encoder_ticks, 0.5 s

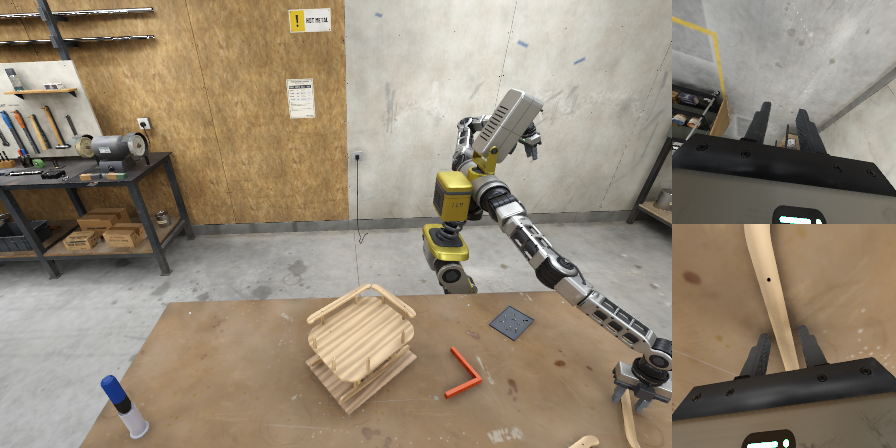R joints 23 77 -36 33 -87 73 70, 255 -736 14, 0 -1 -100, 86 -51 0, 40. L joints 149 65 -116 116 104 -91 -125, 405 290 386, 41 4 -91, -12 99 -1, 36. Torso joints 379. Base. Camera -530 -1273 944, -3 86 -51, 100 2 -4
2312,2920,1637,2424,1061,2878,2844,40,3740,2782,731,3372,3227,1016,626,36,379,0,0,2048

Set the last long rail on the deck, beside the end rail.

2311,2920,1637,2424,1062,2877,2845,3,3740,2782,731,3372,3227,1016,626,36,379,0,0,2048
